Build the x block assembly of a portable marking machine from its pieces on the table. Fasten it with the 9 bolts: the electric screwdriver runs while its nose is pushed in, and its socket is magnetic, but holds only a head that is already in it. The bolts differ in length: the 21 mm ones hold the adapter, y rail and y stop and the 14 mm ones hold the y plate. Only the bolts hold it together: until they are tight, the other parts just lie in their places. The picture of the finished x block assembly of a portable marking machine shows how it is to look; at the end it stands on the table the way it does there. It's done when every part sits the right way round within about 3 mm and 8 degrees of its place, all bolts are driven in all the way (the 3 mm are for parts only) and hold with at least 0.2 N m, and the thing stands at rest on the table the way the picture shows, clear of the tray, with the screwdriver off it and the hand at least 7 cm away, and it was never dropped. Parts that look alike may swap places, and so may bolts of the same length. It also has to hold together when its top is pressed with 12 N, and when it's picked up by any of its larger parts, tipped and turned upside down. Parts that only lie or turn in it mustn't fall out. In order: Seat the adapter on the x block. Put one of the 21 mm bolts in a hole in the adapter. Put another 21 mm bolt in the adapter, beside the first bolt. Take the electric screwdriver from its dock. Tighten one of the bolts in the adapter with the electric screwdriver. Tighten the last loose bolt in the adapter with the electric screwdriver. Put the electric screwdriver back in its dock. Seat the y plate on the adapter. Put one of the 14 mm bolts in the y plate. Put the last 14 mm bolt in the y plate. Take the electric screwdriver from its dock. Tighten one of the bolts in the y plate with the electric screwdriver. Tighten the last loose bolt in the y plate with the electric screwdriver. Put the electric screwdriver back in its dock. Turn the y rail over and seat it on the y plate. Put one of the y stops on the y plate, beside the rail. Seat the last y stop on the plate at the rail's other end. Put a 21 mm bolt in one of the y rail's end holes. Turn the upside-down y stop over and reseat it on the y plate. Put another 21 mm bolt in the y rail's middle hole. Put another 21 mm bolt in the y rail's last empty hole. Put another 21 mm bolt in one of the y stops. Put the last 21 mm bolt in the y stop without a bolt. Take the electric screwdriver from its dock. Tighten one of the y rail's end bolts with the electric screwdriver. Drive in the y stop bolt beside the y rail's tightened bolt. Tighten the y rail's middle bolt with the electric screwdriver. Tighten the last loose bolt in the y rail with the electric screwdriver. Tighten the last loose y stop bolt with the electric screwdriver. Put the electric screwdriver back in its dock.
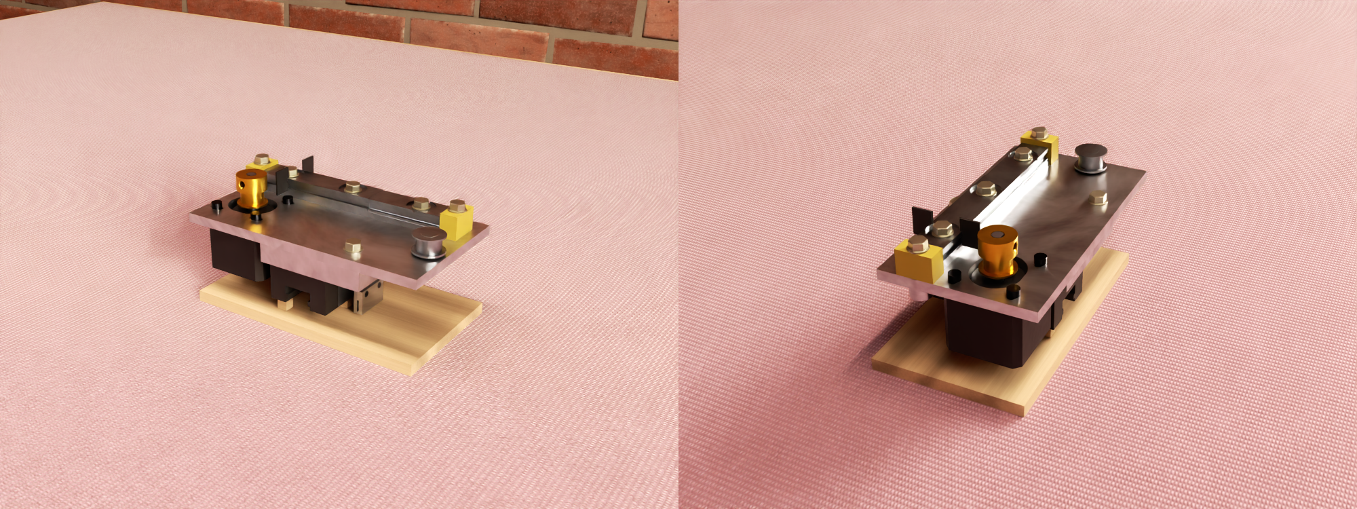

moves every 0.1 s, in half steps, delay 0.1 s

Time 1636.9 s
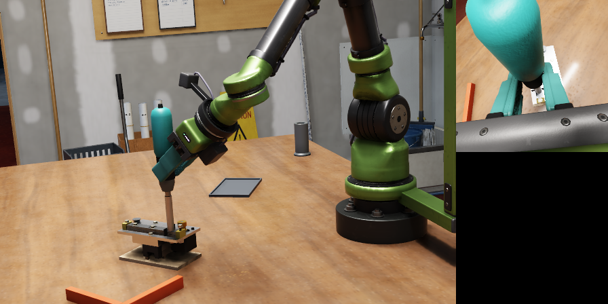C512 R468568546437564544557499582030e550481559

hold
hold
hold
hold
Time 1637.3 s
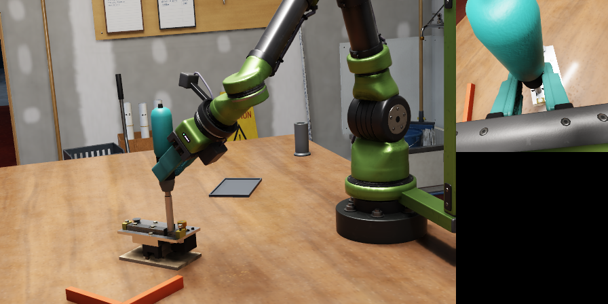C512 R468568546437564544557500582030e549481560

hold
hold
hold
hold
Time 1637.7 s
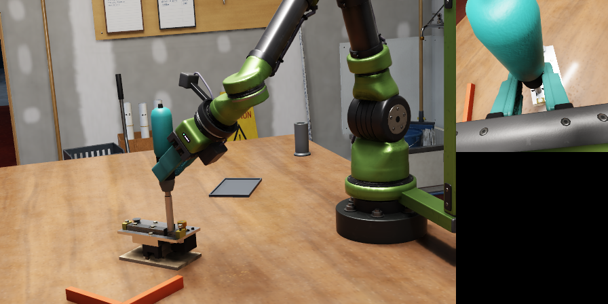C512 R468568546437564544557500582030e549481560

hold
hold
hold
hold
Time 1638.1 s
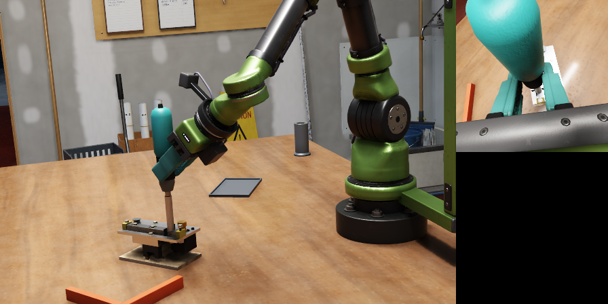C512 R468568546437564544557500582030e549481560

hold
hold
hold
hold
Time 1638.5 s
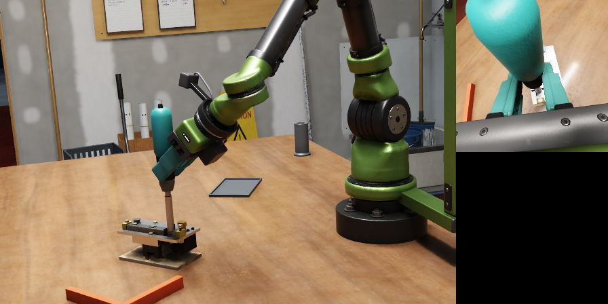C512 R468568546437564544557500582030e549481560

hold
hold
hold
hold
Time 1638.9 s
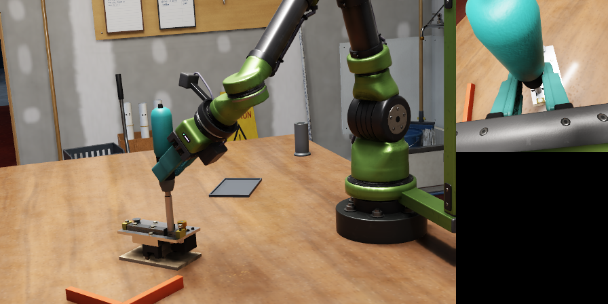C512 R468568546437564544557500582030e549481560

hold
hold
hold
hold
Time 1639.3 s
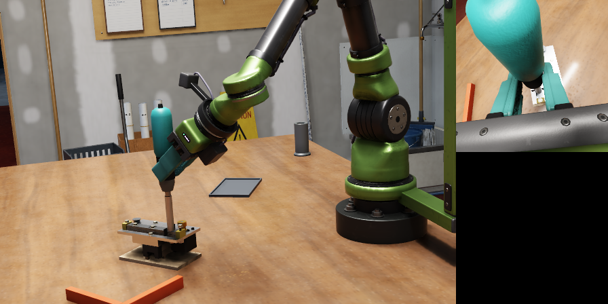C512 R468568546437564544557500582030e549481560

hold
hold
hold
hold
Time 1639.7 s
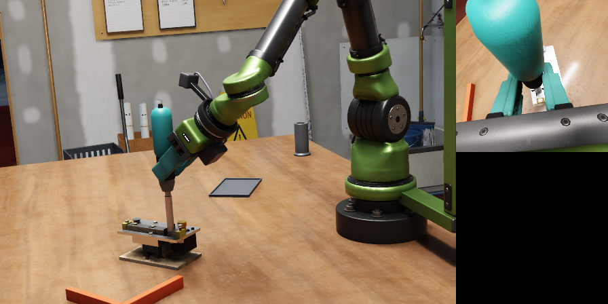C512 R468568546437564544557500582030e549481560

hold
hold
hold
hold
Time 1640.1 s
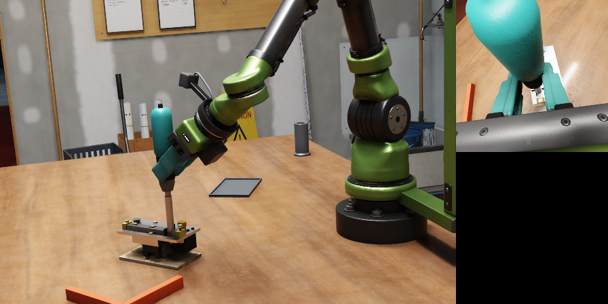C512 R468568546437564544557500582030e549481560

hold
hold
hold
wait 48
R498500501
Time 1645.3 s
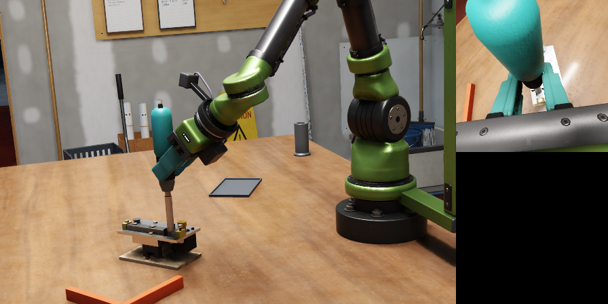C512 R468568546437564544557500582030e549481560

R493476498
R490464497
R492470496
R502486499
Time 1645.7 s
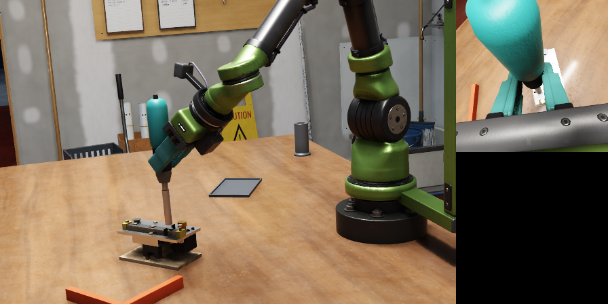C512 R467564546438566543557499582030e550481561

R508492499
R509494497
R509496497
R509498497
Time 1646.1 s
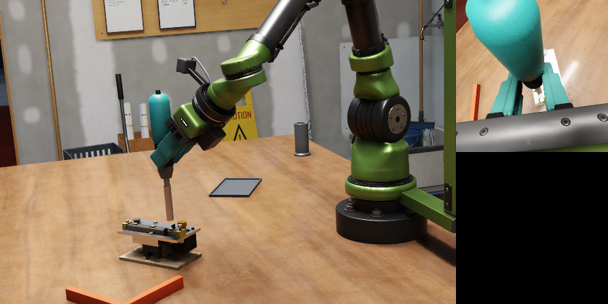C512 R468562545438565543557500582030e552480562

R509498497
hold
R504500499
hold
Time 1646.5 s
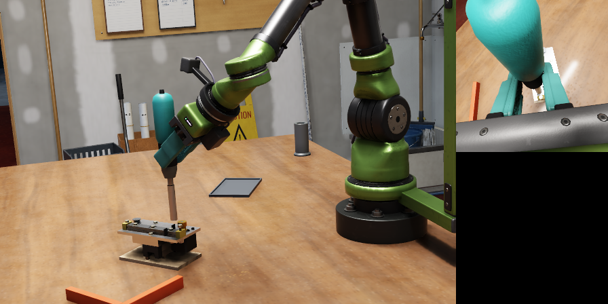C512 R470562545438565543557500582030e553480563

hold
hold
hold
hold
hold
hold
hold
hold
hold
R500498500
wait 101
R501498497
R503498497
R505500496
R507500495
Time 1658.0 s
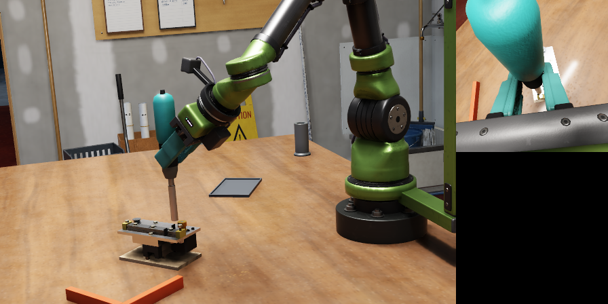C512 R470562545438565543557500582030e553480562

R509500495
R509502495
hold
R502500499
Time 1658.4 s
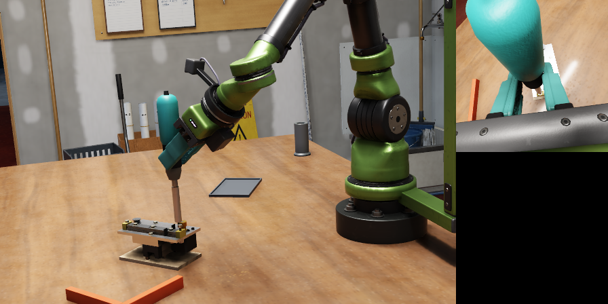C512 R472563544438565543557499582030e553480562

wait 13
R500500500
hold
hold
hold
R500500500
hold
hold
R500500500
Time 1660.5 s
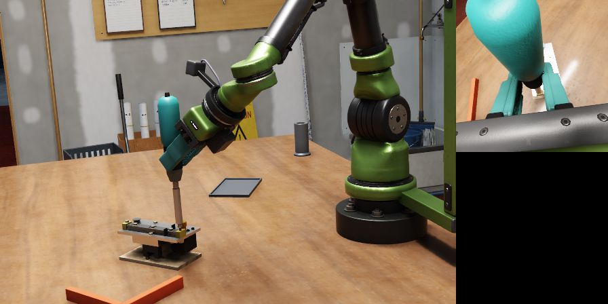C512 R472564544438565543557500582030e553480562

hold
hold
hold
R502500499
hold
R500500500
hold
R500500500
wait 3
R500500500
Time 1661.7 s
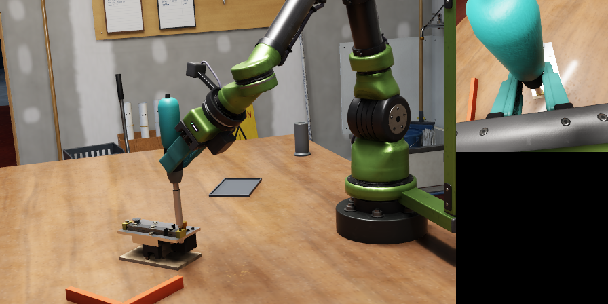C512 R472564544438565543557499582030e553480562

hold
hold
hold
hold
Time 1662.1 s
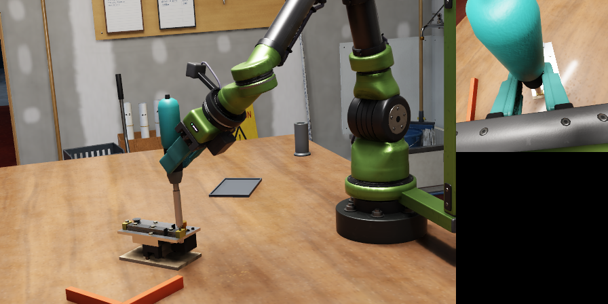C512 R472564544438565543557499582030e553480562

R500500500
hold
hold
hold
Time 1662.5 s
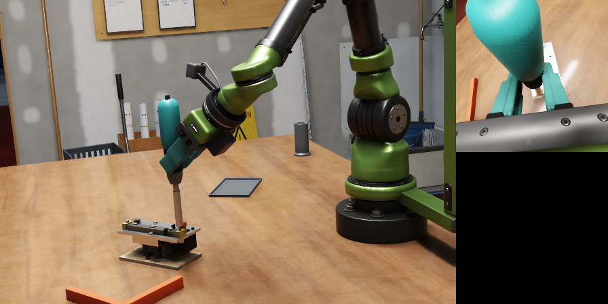C512 R472565544438565543557499582030e552480562

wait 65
R502502499
R502504499
R502504499
R503506501
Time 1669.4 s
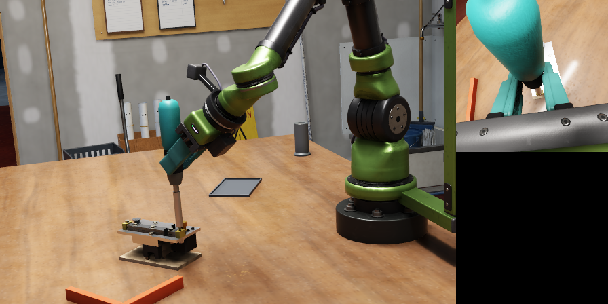C512 R472565544438565544557499582030e552480562

hold
R503506501
R503506501
R503508501
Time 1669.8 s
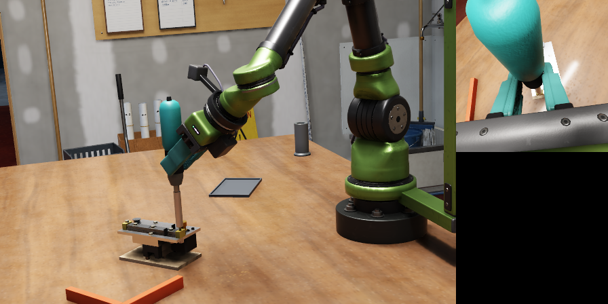C512 R473565544437565544557500582030e552480561

hold
hold
hold
hold
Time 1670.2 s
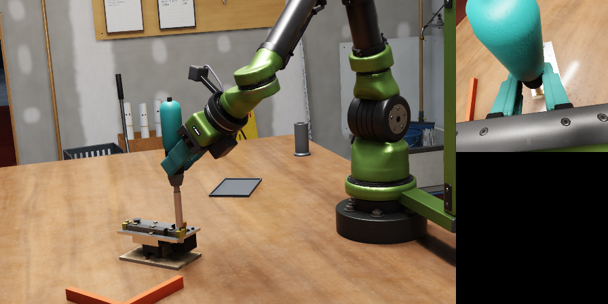C512 R473566544437564544557500582030e552480561

R501508502
hold
hold
hold
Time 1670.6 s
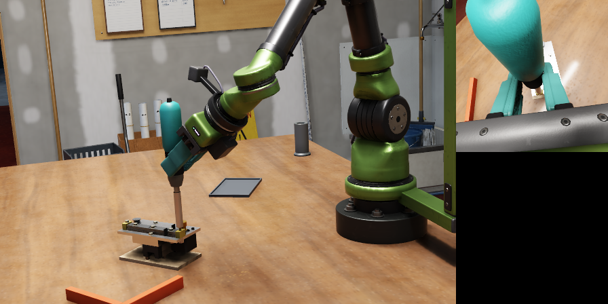C512 R473566544437565544557500582030e552480561

hold
hold
hold
hold
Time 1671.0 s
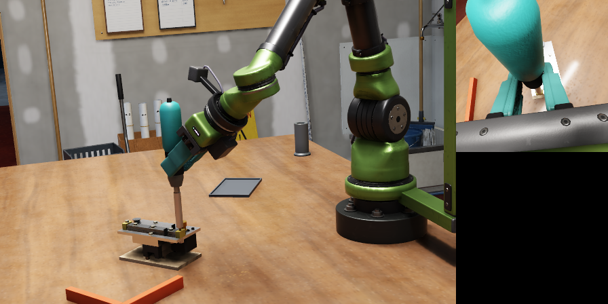C512 R473566544437565544557500582030e552480561

hold
hold
hold
hold
